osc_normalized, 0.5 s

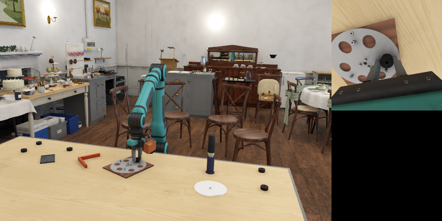R 568 -205 31, 0 1 -100, -65 76 1, 35. Base. Camera 2099 -322 671, -96 17 -23, 18 98 2

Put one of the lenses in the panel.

[-0.005, 0.003, -0.021, -0.009, -0.002, -0.003, 0.43, 0.000, 0.000, 0.000]
